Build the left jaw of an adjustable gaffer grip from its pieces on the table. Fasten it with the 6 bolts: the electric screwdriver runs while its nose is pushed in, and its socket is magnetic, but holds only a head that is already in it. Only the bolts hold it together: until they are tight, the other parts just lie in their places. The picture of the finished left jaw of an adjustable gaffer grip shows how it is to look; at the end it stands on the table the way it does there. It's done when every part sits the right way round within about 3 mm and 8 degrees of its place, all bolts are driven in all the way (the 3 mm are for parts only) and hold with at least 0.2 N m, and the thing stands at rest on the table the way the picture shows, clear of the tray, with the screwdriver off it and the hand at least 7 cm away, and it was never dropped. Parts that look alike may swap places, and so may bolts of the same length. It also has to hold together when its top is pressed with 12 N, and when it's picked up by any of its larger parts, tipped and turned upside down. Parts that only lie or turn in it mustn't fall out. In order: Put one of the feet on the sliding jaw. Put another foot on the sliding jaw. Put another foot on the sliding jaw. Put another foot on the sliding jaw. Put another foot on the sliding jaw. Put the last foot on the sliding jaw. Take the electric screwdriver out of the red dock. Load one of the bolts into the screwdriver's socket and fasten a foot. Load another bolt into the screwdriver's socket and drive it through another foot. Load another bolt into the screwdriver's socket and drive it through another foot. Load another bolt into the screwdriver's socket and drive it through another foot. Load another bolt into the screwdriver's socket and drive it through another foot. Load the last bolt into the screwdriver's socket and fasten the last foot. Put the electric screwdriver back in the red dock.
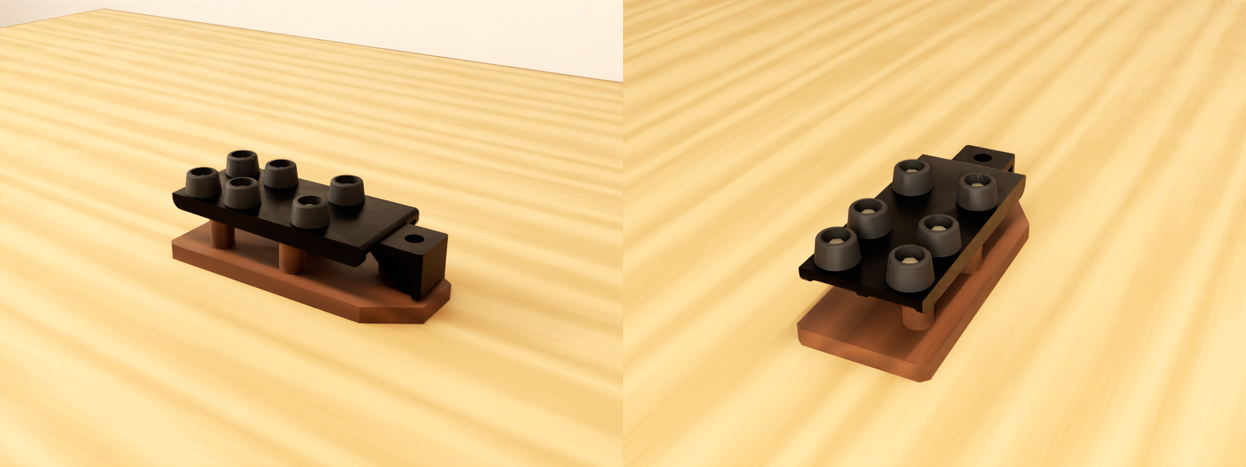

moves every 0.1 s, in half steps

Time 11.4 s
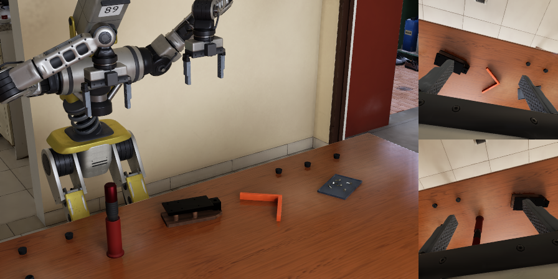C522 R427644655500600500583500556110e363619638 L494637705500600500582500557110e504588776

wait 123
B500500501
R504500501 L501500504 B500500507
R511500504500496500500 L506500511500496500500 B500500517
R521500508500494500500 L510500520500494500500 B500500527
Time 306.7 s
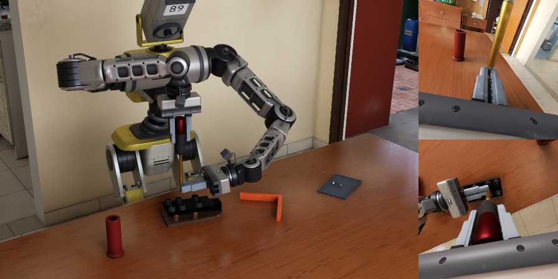C522 R478660640500600500406500467032e406614646 L477698640406512468467500594004e556676723

R500510500
R500512500
R500512500
L498494500500500502500
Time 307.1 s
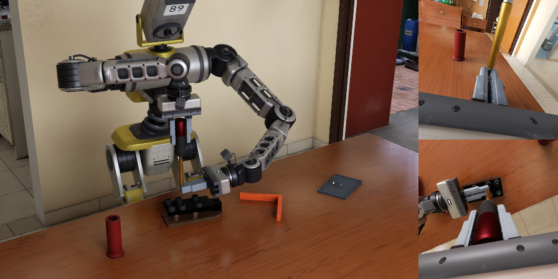C522 R478662640501600501406501467032e406615646 L477698640406512467467500594004e556676723

L498494500
hold
R500502500
R500498500
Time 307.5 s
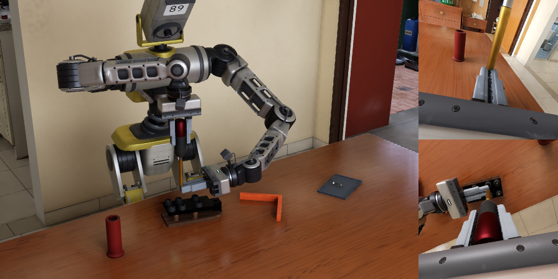C522 R478662640500600501406500467032e406615646 L477698640406511467467500594004e556676723

R500494500
hold
hold
hold
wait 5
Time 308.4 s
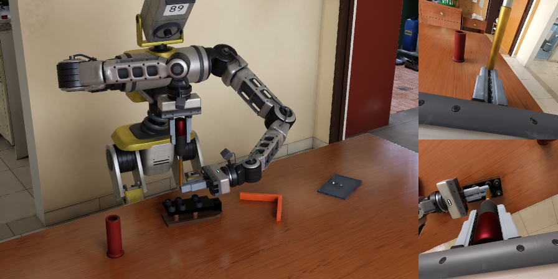C522 R478661640500600500406500467032e406614646 L477697640406511467467500594003e556676723

hold
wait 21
L500500500500500500540
hold
hold
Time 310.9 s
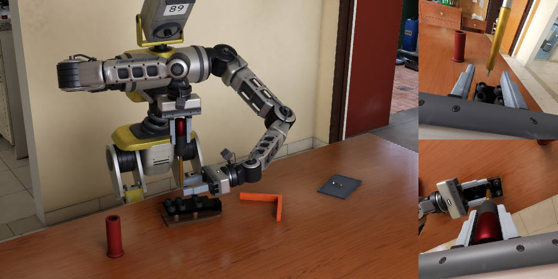C522 R478661640500600500406500467032e406615646 L477697640406511467467500594043e556676723

hold
L500500500500500498500
L500506500503500493500
R500500500 L500516500505500485500
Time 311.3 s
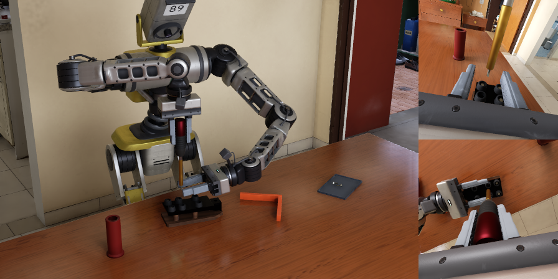C522 R478661640500600500406500467032e406615646 L477698640407515468467500595043e556675723

R500512500 L498526500509500473500
R500526500 L498532502513500466500
R500538500 L500532500511500465500
R500542500 L500528498510500471500
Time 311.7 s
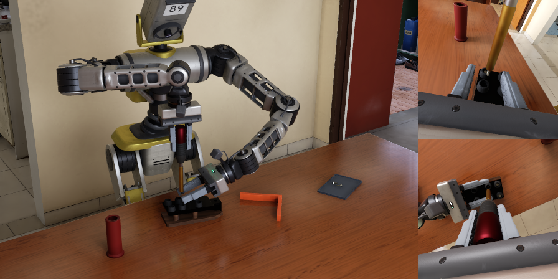C522 R478668640500600500406500467032e406617645 L477705640413538470467500594043e559666719

R500534500 L500520498508500479500
R500522500 L500512500505500485500
R500512502 L500506500
hold
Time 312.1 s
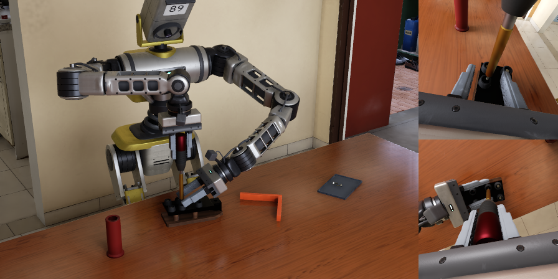C522 R478673640500600500406500467032e406620644 L477707640417547471467500594043e558661715

hold
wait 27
R500500500
R500506500
R500510500
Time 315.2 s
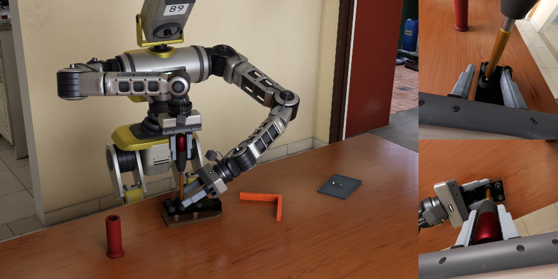C522 R478674640500600500406500467032e406620644 L477707640417547471467500594043e558661715

R500510498
R500508500
R500506500
R500504500
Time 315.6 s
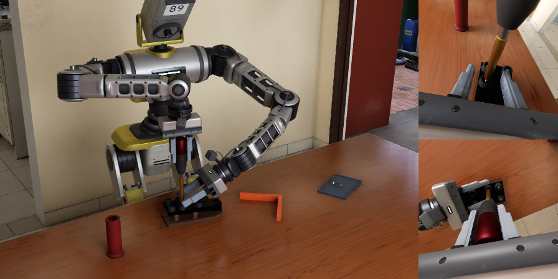C522 R478675640500600500406500467032e406621644 L477707640417547471467500594043e558661715

R500506500
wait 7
L500500500
hold
R498500500
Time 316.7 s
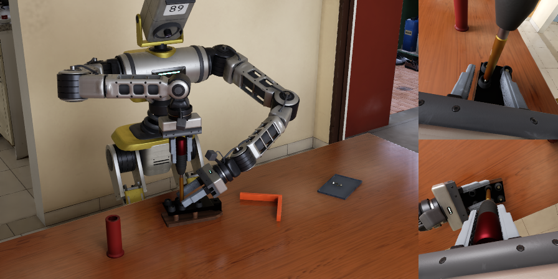C522 R478675640500600500406500467032e406621644 L477707640417547471467500594043e558661715

R498492500
R500492500
R500492500
R500498500
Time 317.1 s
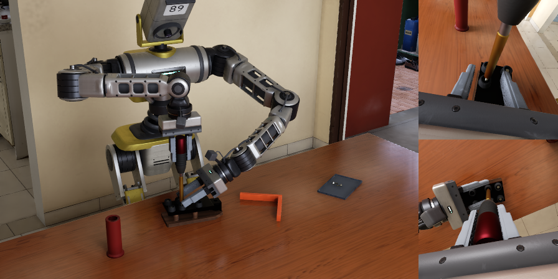C522 R478674640500600500406500467032e406621644 L477707640417547471467500594043e558661715

hold
R500504500
R500504500
R500506500
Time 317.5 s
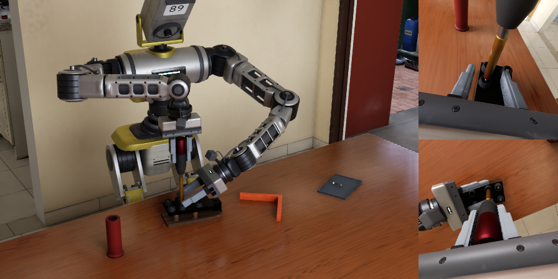C522 R478675639500600500406500467032e406621644 L477707640417547471467500594043e558661715

R500504500
R500502500
R500500500
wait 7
R500500500
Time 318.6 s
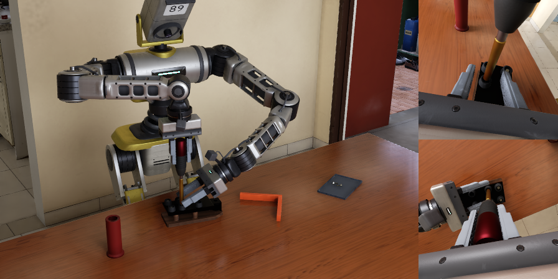C522 R478676639500600500406500467032e406622644 L477707640417547471467500594043e558661715

R502502500
R502506500
R500506500
R500504500
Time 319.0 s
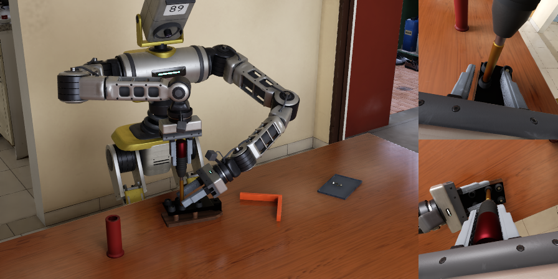C522 R478677639500600500406500467032e406622644 L477707640417547471467500594043e558661715

R500502500
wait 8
R500502500
R500504500
R500508502
R500512500
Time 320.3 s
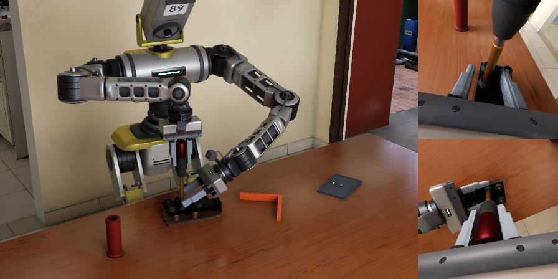C522 R478678640500600500406500467032e406622644 L477707640417547471467500594043e558661715

R500514500
hold
hold
R500510500
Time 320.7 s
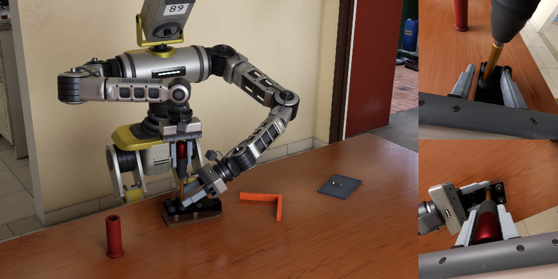C522 R478678640500600500406500467032e406623644 L477707640417547471467500594043e558661715

hold
hold
hold
R500510498
